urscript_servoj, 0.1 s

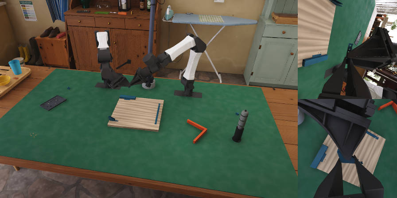R joints 22 6 95 73 58 72, 300 -70 186, -10 53 -85, 76 59 28, 32. L joints 54 -12 126 11 69 -105, 296 -55 185, 17 -83 -54, 8 -53 84, 8. Camera 1441 267 916, -80 -15 -58, -18 98 0
servoj([0.3790, 0.0967, 1.6531, 1.2680, 1.0194, 1.2497]) # right
rq_move(147) # right
servoj([0.9361, -0.2018, 2.1955, 0.1869, 1.2082, -1.8402]) # left
rq_move(227) # left

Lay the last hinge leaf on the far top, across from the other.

servoj([0.3792, 0.0967, 1.6542, 1.2674, 1.0181, 1.2497]) # right
rq_move(96) # right
servoj([0.9364, -0.2018, 2.1955, 0.1869, 1.2094, -1.8402]) # left
rq_move(241) # left
